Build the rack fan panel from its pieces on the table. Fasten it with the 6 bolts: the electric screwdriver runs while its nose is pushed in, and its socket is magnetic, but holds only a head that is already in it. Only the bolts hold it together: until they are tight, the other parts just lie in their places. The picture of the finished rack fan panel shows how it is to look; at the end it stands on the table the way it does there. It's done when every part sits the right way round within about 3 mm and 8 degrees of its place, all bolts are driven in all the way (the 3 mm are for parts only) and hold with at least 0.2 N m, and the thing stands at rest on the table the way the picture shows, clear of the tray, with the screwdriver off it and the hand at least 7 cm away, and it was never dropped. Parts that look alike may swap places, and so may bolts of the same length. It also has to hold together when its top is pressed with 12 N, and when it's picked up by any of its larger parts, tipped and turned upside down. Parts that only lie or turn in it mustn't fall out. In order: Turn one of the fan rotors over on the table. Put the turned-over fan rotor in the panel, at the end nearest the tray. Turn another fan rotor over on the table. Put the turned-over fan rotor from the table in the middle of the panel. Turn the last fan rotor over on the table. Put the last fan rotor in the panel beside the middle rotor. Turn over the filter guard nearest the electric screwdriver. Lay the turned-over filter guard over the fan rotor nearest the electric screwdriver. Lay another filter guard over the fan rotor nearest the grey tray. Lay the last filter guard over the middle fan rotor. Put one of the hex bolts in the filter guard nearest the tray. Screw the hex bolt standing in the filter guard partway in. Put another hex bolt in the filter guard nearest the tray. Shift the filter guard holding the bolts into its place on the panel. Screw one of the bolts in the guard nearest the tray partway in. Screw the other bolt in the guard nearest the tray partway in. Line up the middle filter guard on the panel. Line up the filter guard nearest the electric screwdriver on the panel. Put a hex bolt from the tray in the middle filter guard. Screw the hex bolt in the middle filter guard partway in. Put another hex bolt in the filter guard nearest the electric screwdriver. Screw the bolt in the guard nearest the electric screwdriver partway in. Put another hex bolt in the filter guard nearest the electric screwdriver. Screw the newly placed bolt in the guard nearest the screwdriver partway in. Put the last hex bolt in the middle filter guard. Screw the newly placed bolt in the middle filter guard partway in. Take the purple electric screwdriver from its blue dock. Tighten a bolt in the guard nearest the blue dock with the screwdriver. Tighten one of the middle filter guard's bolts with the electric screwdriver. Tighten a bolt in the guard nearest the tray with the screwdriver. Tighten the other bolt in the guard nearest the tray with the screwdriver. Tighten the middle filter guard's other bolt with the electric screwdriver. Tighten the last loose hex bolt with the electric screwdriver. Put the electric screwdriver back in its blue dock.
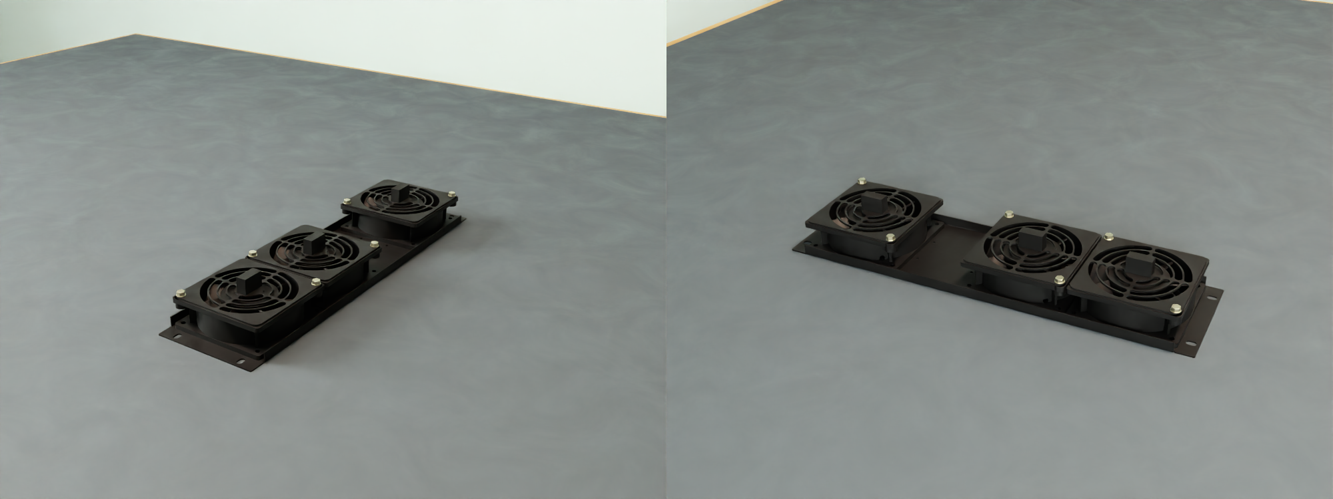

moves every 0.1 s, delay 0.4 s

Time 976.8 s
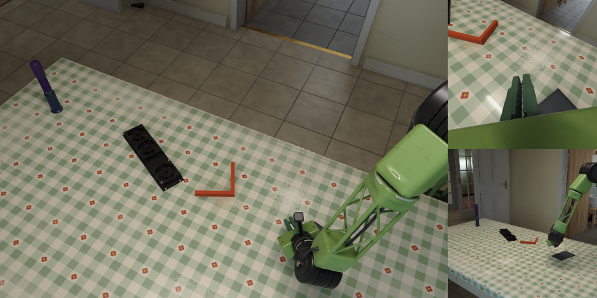C551 R545757390489556582589469533006e606624368

R453501509478488485500
R453503508477486487500
R454503508476484490500
R455504508476482493500
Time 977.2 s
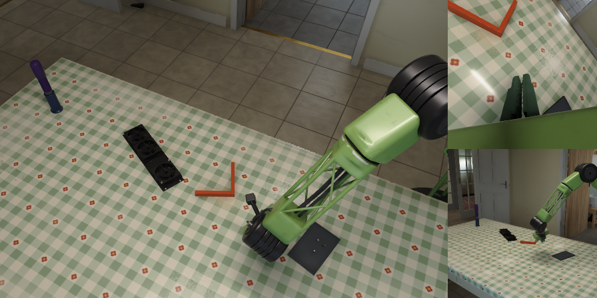C551 R527755392505574567577454544006e598626384

R455506507476480495500
R456508506478480497500
R460508506480481500500
R466508505483484502500
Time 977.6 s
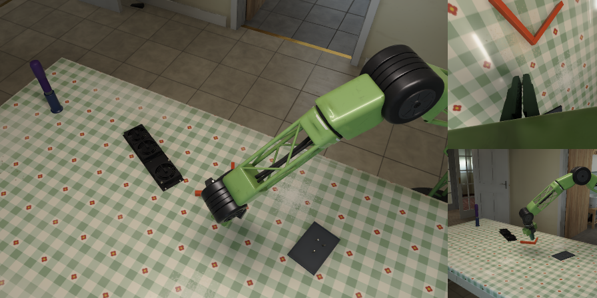C551 R505755396513592538554461575006e589631399

R477506502488488502500
R486506500493493502500
hold
hold
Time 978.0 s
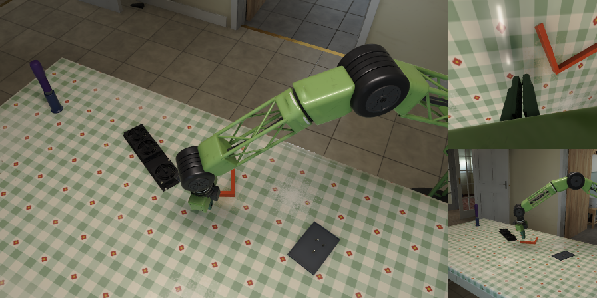C551 R488757399511598513531484594006e581641412

hold
hold
R500500500
B501498499
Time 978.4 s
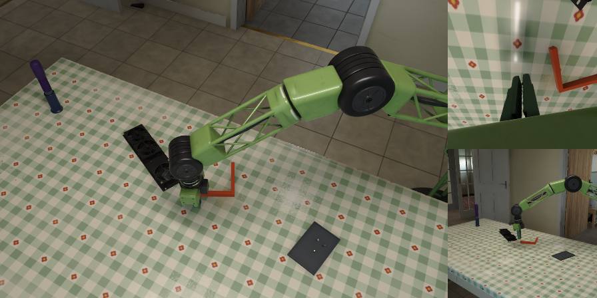C551 R479759400507600499516500599005e578646416

B507492497
B515482493
B524470490
B531462486
B537457484
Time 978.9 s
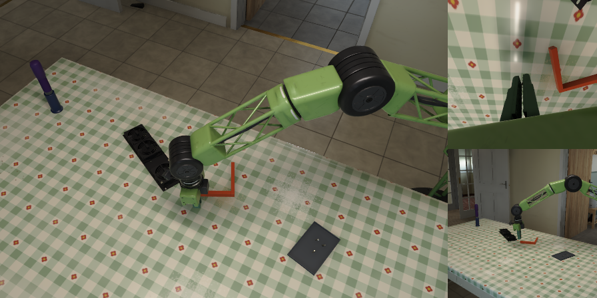C551 R479759400507600499516500599005e578646417

B540454483
B540454483
B539457483
B535463485
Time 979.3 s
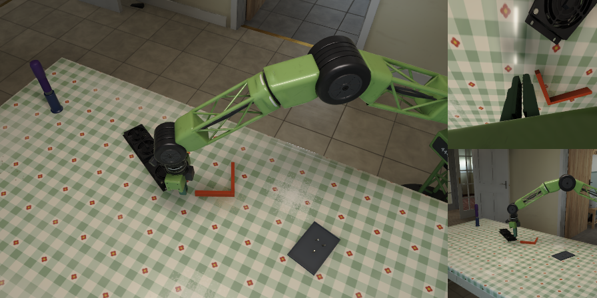C551 R465759415507600499519500598005e564645428

B528470488
B519479492
B510490496
hold
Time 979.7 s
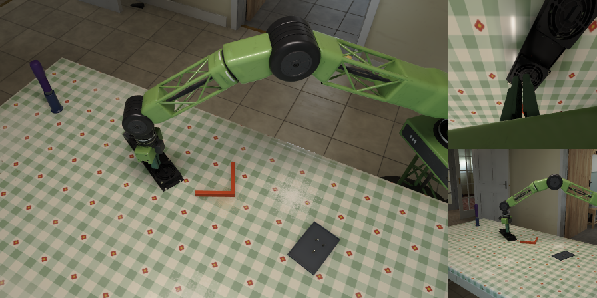C551 R440759441507600498524500597005e540646449

hold
hold
hold
hold
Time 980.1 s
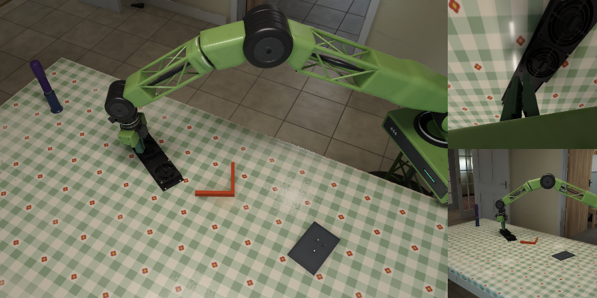C551 R428759454507600498527500596006e528646460

hold
hold
hold
hold
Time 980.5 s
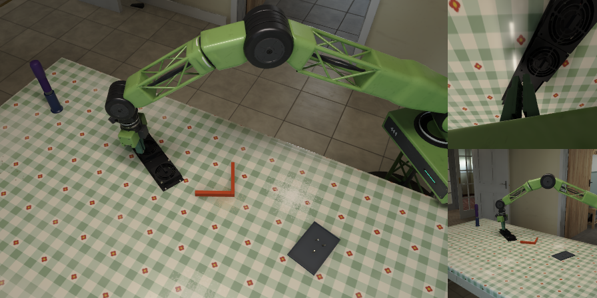C551 R429759454507600498527500596006e529646460

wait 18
R500501500
R498506500
R496512500
R496515500
R497512500
R499509500
R500507499
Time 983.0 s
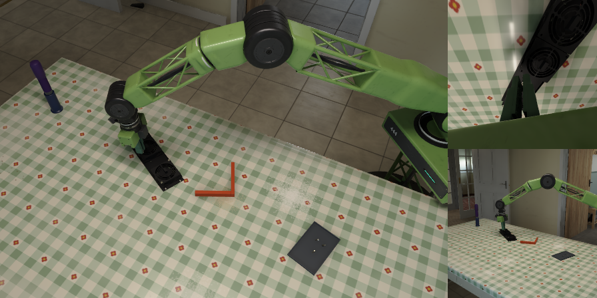C551 R428760454507600498527500596006e528646460

R500504499
hold
hold
hold
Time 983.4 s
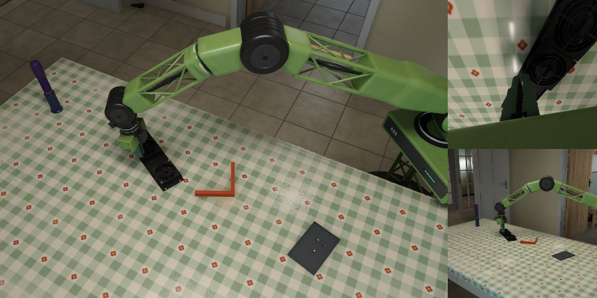C551 R427765454507600498527500596006e526651460

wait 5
R500500501
R500501501
R500502501
hold
R500501501
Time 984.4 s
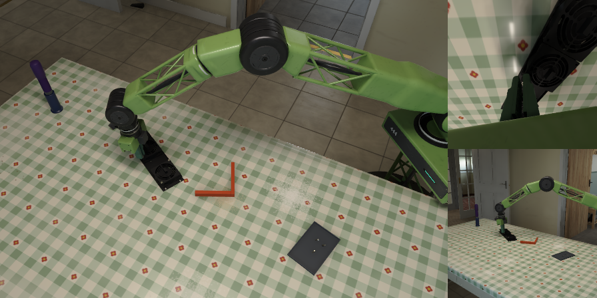C551 R427766454507600498527500596006e526651460

R501501500
R501502500
hold
R500501500
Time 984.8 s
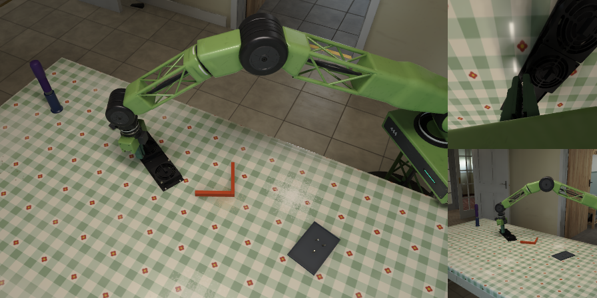C551 R427767454507600498527500596006e526651460

hold
hold
hold
hold
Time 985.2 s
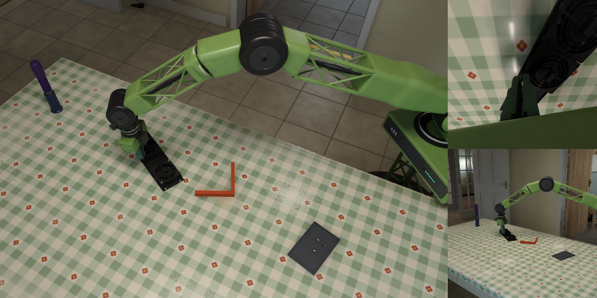C551 R427768454507600498527500596006e526651460

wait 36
R500500499
R501501499
hold
R500502500
R500502500
hold
hold
hold
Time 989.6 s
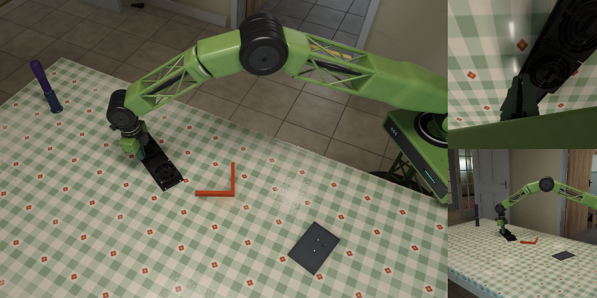C551 R427768454507600498527500596005e526651460

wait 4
R499502501
hold
hold
hold
R499501500
R500501500
hold
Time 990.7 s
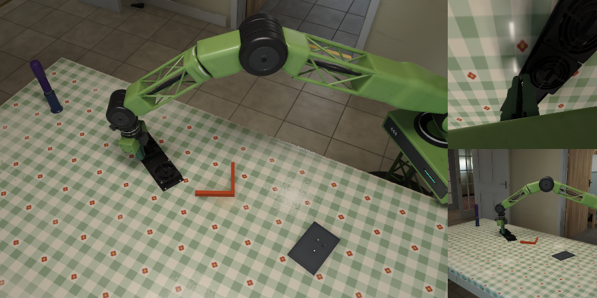C551 R427768454507600498527500596005e526652460

hold
R501501500
hold
hold
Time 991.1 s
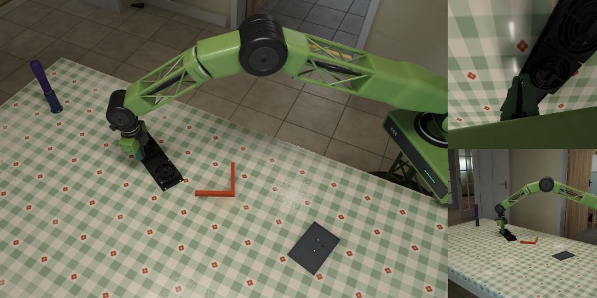C551 R427768454507600498527500596005e526652460

hold
R500501501
R500501500
hold
hold
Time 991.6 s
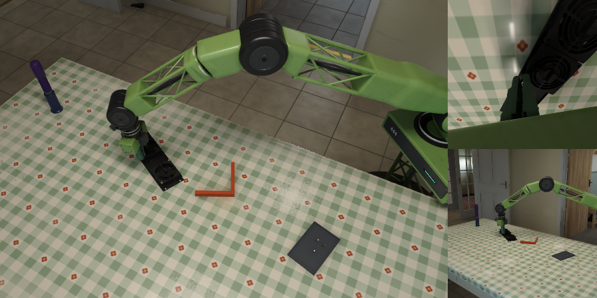C551 R427768454507600498527500596005e526652460

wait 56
R500501499501500501500
R500501500501506501500
R500502500500516501500
R500502501500527500500
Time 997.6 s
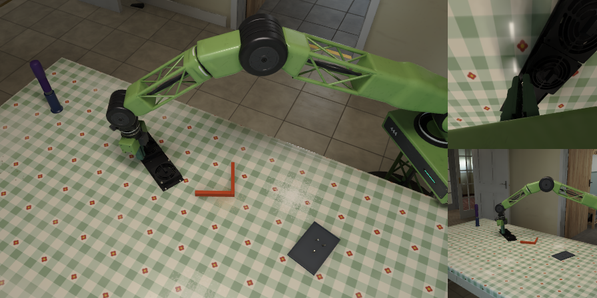C551 R427768454507600498527500596005e526652460

R501502502500537500500
R502503502500542500500
R502503502500543501500
R502503501500542500500
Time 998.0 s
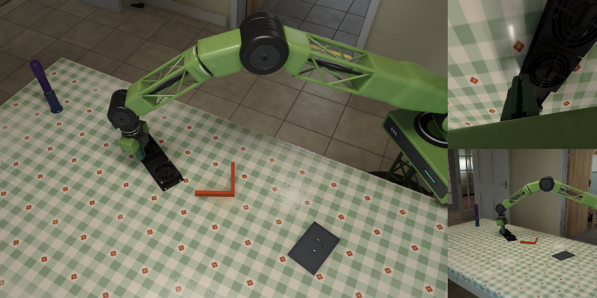C551 R427768454505600498542499591005e526651460

R503503501500542499500
R503503500500542499500
R503503500500542500500
R503503499500541500500
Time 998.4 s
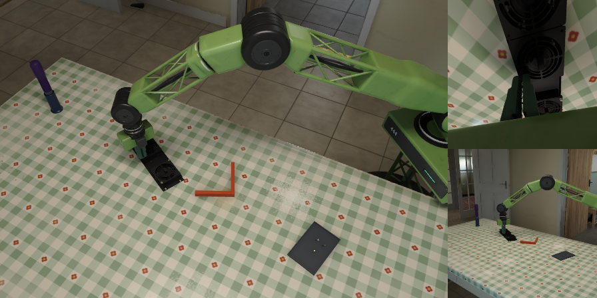C551 R428768455503600495586500550005e527648461

R503502499500540499500
R503502499499538499500
R503503499499533500500
R503503499500525500500
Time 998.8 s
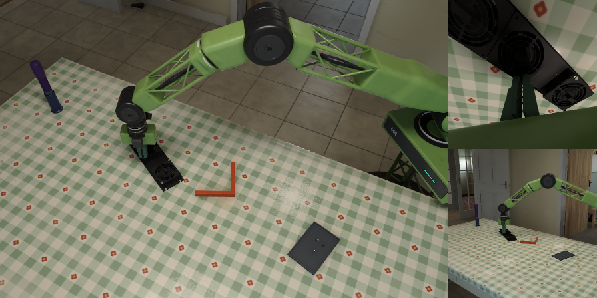C551 R429768456500600495600500498005e529645462

R502503499500514499500
hold
hold
hold
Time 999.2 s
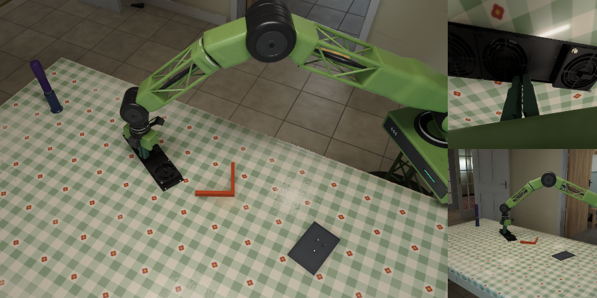C551 R431768456496600495582500442005e530642461

hold
hold
hold
hold
hold
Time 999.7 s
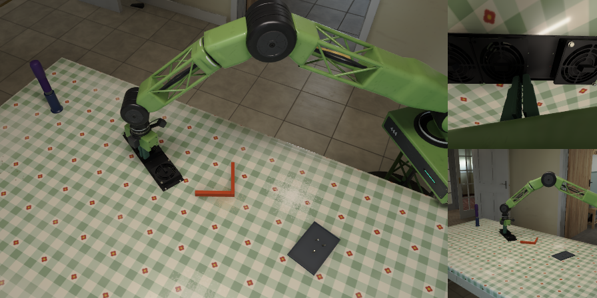C551 R431768456496600495577500436005e530642461

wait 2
R501503500500501499500
R502502499500510499500
R502502499500520500500
R502502499500529500500
R502503499500536499500
R502503498499538499500
R502503498499538500500
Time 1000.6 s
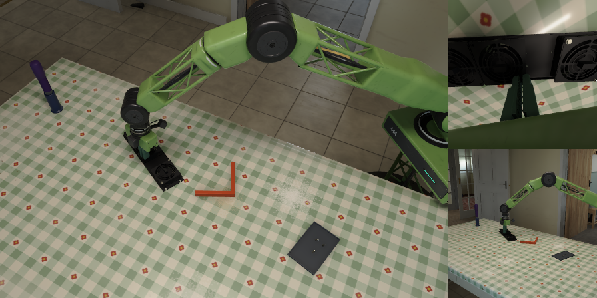C551 R431768456496600496570500428005e530642461

R502503498500537499500
R501503498500537499500
R501502498500538500500
R501502498499538500500
